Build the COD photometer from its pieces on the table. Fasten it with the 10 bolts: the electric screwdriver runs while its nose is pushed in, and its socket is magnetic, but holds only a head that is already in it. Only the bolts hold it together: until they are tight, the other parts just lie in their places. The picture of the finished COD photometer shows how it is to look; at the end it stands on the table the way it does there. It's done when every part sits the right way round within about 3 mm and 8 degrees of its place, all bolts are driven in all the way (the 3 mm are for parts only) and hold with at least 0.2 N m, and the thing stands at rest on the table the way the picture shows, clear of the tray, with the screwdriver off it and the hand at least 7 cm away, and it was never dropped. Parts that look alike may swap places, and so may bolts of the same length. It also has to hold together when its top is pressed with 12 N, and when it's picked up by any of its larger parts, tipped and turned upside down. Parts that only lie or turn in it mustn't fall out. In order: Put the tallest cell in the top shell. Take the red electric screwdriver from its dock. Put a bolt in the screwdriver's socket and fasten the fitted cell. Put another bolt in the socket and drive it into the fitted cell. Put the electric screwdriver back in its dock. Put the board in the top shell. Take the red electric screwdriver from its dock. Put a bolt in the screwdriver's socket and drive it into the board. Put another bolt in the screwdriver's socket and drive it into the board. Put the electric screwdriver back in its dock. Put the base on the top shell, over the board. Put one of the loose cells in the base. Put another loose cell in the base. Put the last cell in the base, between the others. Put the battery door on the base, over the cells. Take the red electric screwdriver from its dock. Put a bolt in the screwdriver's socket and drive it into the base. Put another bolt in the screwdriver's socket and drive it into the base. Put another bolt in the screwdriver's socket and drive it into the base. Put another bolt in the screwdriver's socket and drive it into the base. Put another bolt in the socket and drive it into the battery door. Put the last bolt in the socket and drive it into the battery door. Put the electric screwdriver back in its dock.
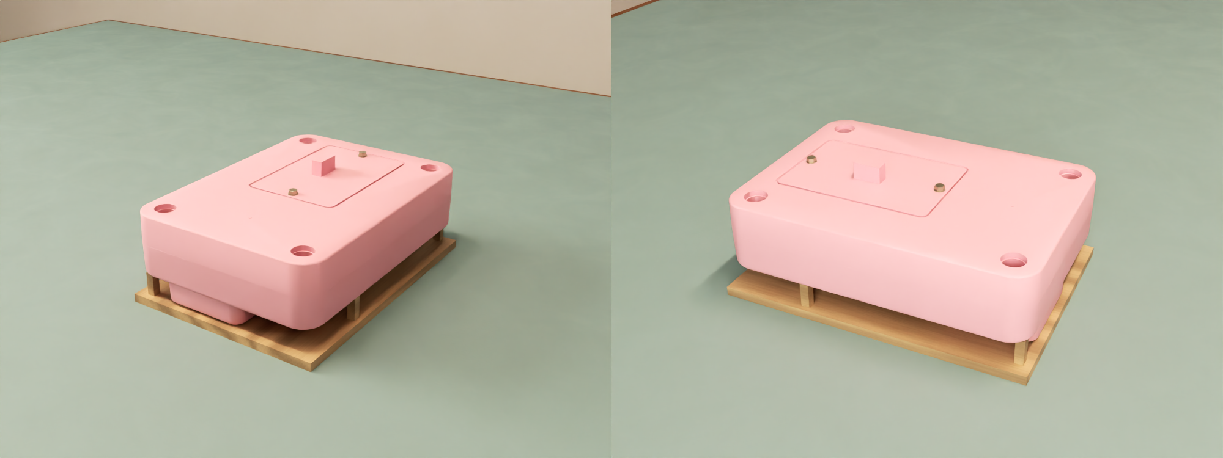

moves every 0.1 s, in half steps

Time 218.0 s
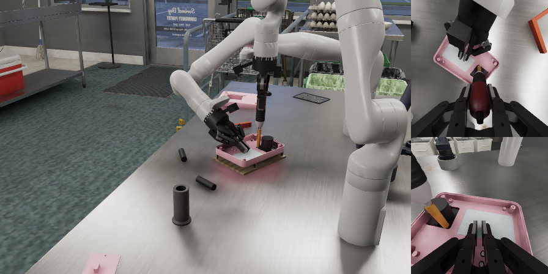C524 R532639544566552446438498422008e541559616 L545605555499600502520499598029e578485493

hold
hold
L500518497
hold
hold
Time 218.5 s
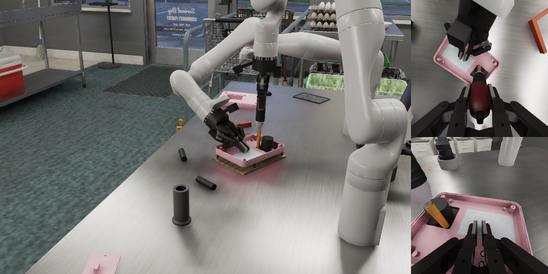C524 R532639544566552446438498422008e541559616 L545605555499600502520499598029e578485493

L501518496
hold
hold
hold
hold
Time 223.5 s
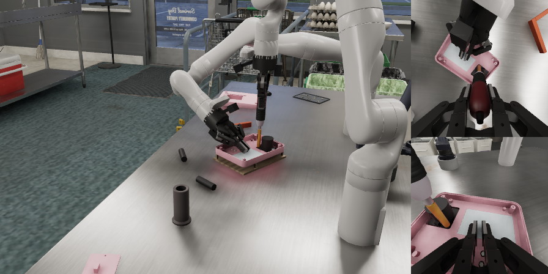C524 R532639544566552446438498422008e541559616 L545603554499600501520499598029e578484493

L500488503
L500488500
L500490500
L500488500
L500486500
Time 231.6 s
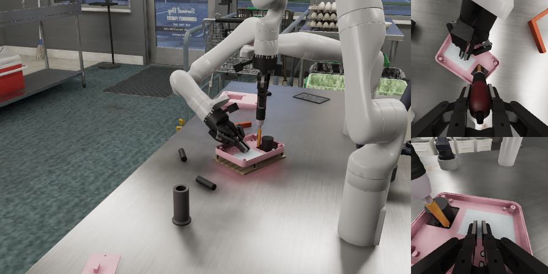C524 R532639544566552446438498422008e541559616 L545603554499600502520499598029e578484492

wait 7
L498500499
L498502499
L498504499
L500504500
L500504500
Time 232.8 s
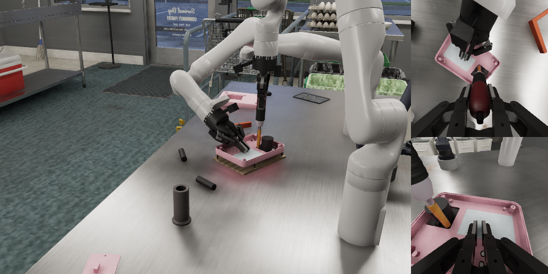C524 R532639544566552446438498422008e541559616 L545604554499600502520499598029e578484492

hold
L500506500
hold
L500510500
L501512498
L501512498
L501512498
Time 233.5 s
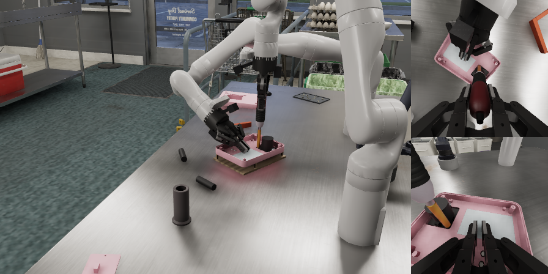C524 R532639544566552446438498422008e541559616 L545605554499600502520499598029e578484493

L500512500
hold
hold
L501512498
hold
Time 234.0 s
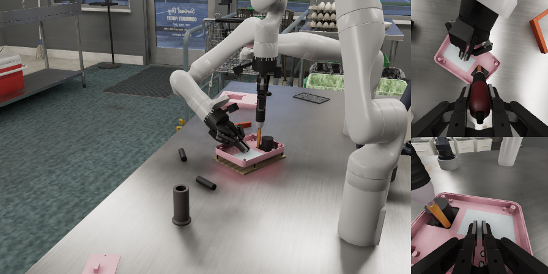C524 R532639544566552446438498422008e541559616 L545605554499600501520499598029e577485493

hold
hold
hold
L500512500
hold
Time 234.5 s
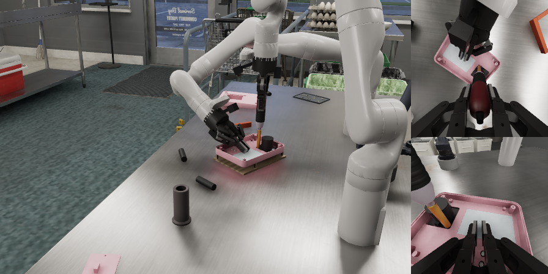C524 R532639544566552446438498422008e541559616 L545605554499600501520499598029e577485493

hold
hold
hold
hold
L501512498
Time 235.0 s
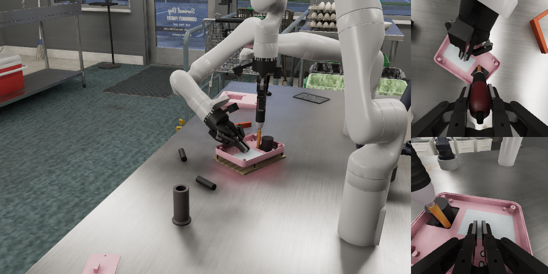C524 R532639544566552446438498422008e541559616 L545605554499600501520499598029e577485493

hold
hold
hold
hold
hold
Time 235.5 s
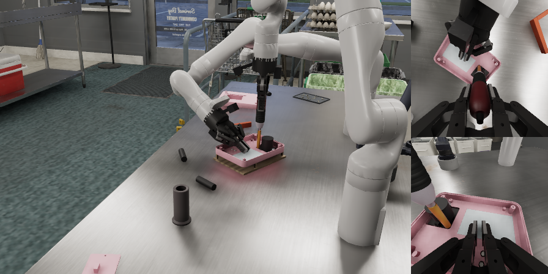C524 R532639544566552446438498422008e541559616 L545605554499600501520499598029e577485493

L500512500
hold
L501512498
hold
hold
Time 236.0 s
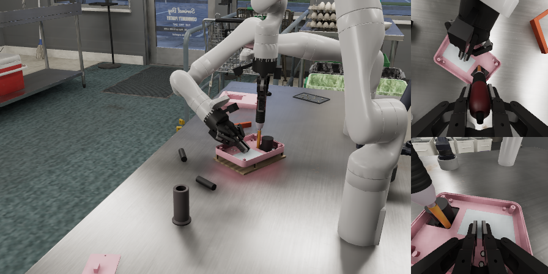C524 R532639544566552446438498422008e541559616 L545606554499600502520499598029e577485493

hold
hold
L500512500
hold
L501512498
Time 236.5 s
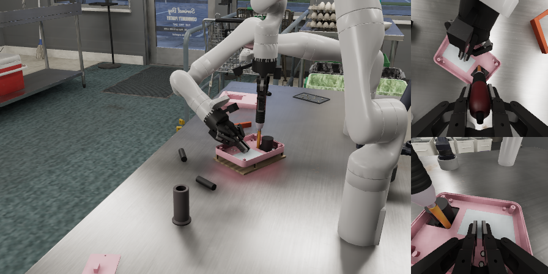C524 R532639544566552446438498422008e541559616 L545606554499600501520499598029e577485494

L501512498
hold
hold
hold
L501512498
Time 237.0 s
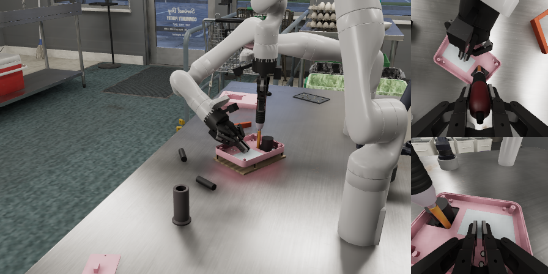C524 R532639544566552446438498422008e541559616 L545606554499600501520499598029e577485494

hold
hold
L501512498
hold
hold
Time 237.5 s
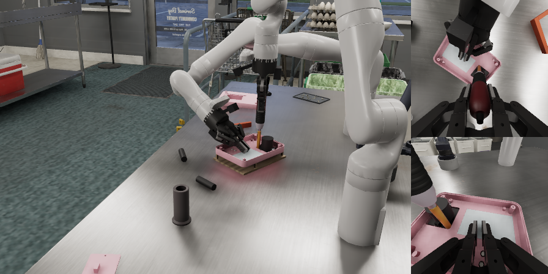C524 R532639544566552446438498422008e541559616 L545606554499600501520499598029e577485494

hold
hold
hold
hold
hold
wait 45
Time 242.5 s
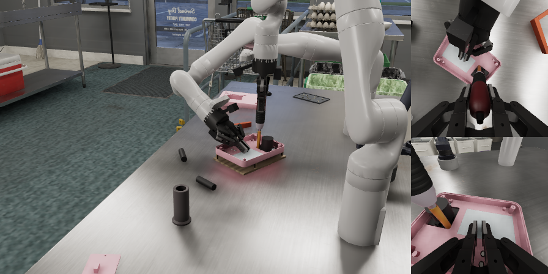C524 R532639544566552446438498422008e541559616 L545606554499600501520499598029e577485494

hold
hold
hold
hold
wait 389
L501506498
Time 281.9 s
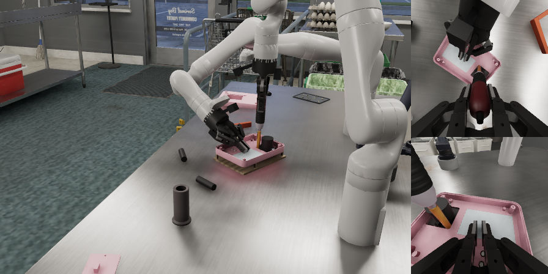C524 R532639544566552446438498422008e541559616 L545606554499600501520499598029e577485494

L501490498
L501474498
L501460498
L499442502
L500440500
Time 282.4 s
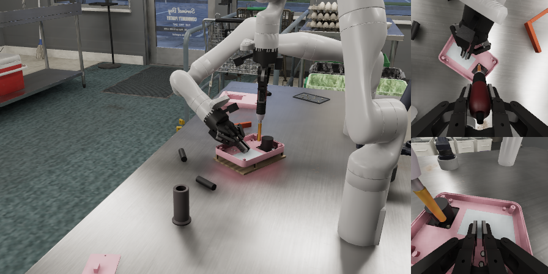C524 R532639544566552446438498422008e541559616 L545598554499600502520498598029e578483490

L500446497
L497448495
L489456481
L477476456498500499500
L466494431
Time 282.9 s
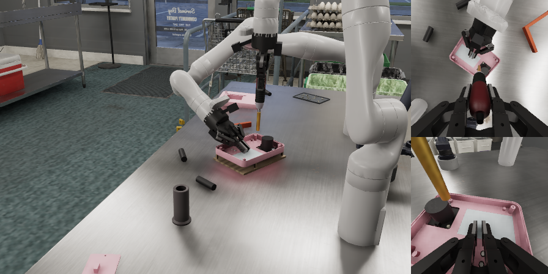C524 R532639544566552446438498422008e541559616 L542587547499600501520499598029e579480483

L460504416498500499500
R499502502 L458504412
R495488506 L456502408
R493472512505502504506 L456502411
R497452513510502510500 L462500420497500500500
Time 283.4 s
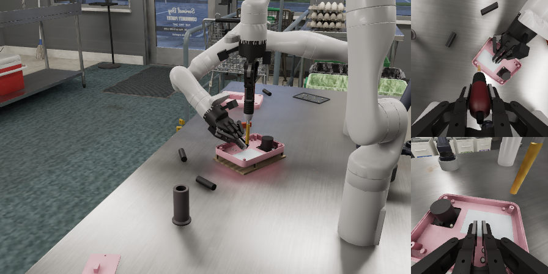C524 R531635545565554447437499422010e541556617 L531588524500600501521499598029e578476470

R511442512517502517519e533384501 L468500435
R525438510527504524500 L478498454
R532438511535506530511 L489498473
R536448513538508533500 L496498489
R539460516538510536511
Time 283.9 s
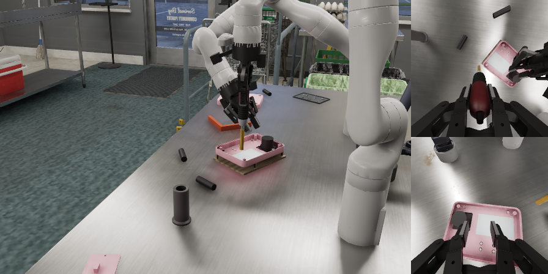C524 R538621548546580462433504426045e556520614 L527588515500600500521500598029e578475466

R539476516537510537500
R538490513538508539503
R537508515537510537500
R536516513534510538500
R533528514529508534500
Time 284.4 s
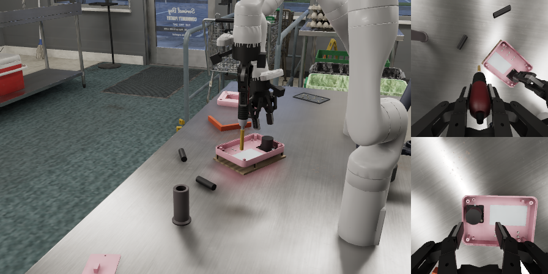C524 R548622552514598489425503434057e581493600 L527588515500600500521501598029e578475466

R525530507523506529500
R517526508516506521500
R510514503510504513500
R504506501
R501502498503500503500
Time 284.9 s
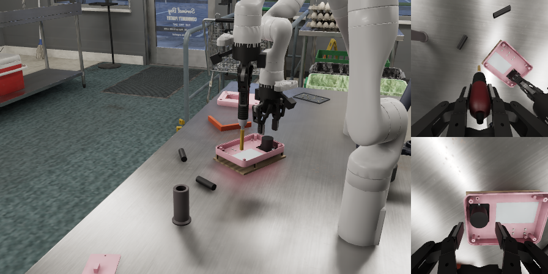C524 R551626553501600499423500437057e590488590 L527588515500600500521500598029e578475466

hold
hold
hold
R500500500
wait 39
R500510500500498500500
R502524501
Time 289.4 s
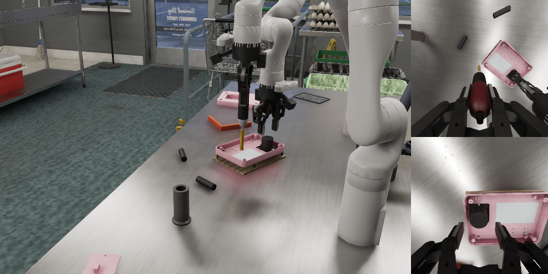C524 R551627553500600499423500436057e589488589 L527588515500600500521500598029e578475466

R503532503
R500526500
R500522500
R499518502
R499512502
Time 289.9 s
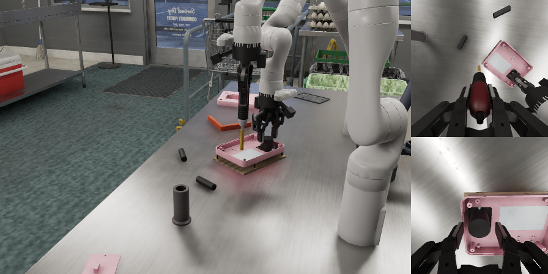C524 R551634553500600499423500436057e585491587 L527588515500600500521500598029e578475466

hold
hold
R500500500500500500460
R500500500500500500460
R500500500500500500460
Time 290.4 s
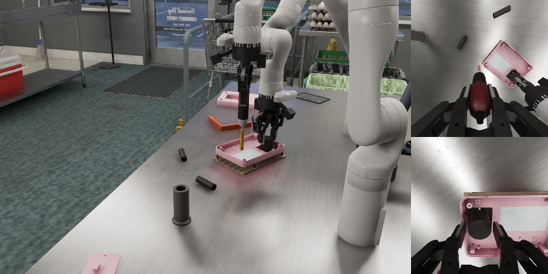C524 R551635554500600499423500436039e585491587 L527588515500600500521500598029e578475466

R500500500500500500490
R500500500500500500490
R500500500500500500490
hold
hold
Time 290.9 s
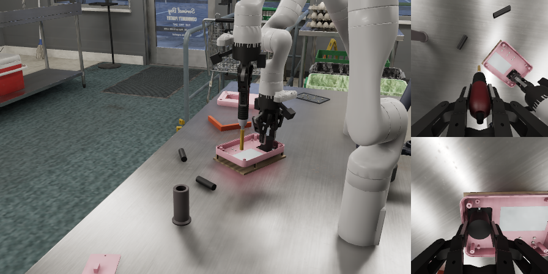C524 R551635554500600499423500436038e585491587 L527588515500600500521500598029e578475466

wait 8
R500500500
hold
hold
hold
R499502502
R499506502
R497508503
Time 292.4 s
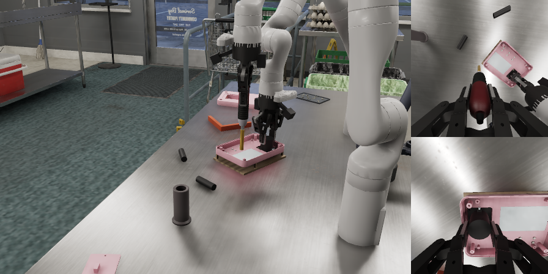C524 R551635554500600499423500436038e585491587 L527588515500600500521500598029e578475466

R496512505
R496514505502498501500
hold
R497514507500496500500
R497514507500494500500
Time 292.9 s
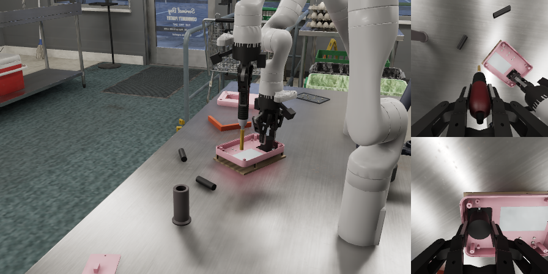C524 R551635554500600499424500435038e585491587 L527588515500600500521500598029e578475466

hold
R497514507502496501500
hold
hold
hold
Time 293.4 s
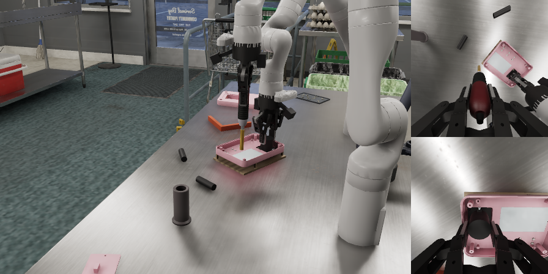C524 R551635554500600499425500434038e584491587 L527588515500600500521500598029e578475466

hold
hold
hold
hold
hold
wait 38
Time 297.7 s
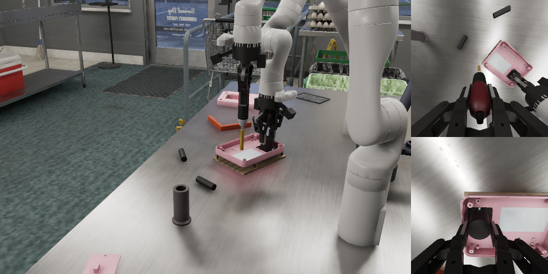C524 R551635554500600499425499433038e584491587 L527588515500600500521500598029e578475466

hold
hold
hold
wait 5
R498510506
R500506503
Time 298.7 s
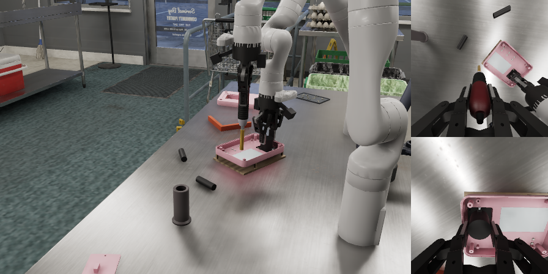C524 R551635554500600499425499433038e584491587 L527588515500600500521500598029e578475466

R500502500500500500516
hold
hold
hold
R500494500
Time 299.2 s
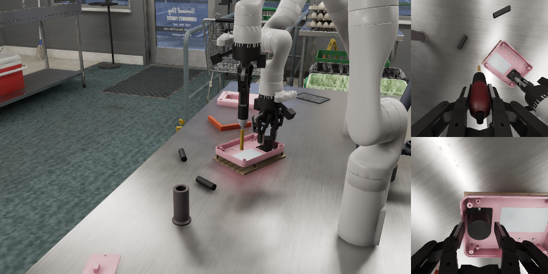C524 R551635554500600499425500433054e584491587 L527588515500600500521500598029e578475466

R502484501
R500474500
R500468500
R498466499
R498474499
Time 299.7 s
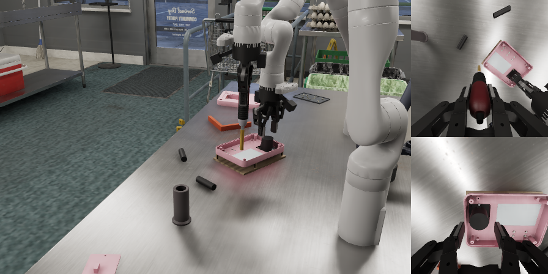C524 R551628554500600499425499433054e588488589 L527588515500600500521500598029e578475466

R502484501
hold
hold
hold
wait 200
R499500502500500500503
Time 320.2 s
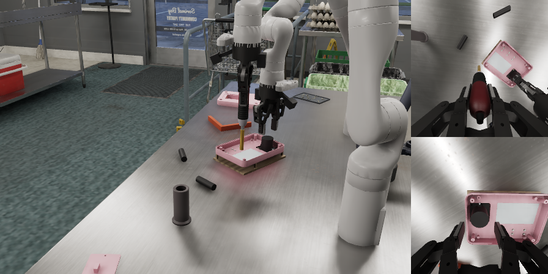C524 R551626554500600499425499433054e590487590 L527588515500600500521500598029e578475466

R499498517500504500500
R501496537500508500494
R504494562500516500500
R507492583500522500489
R506492600500526500500
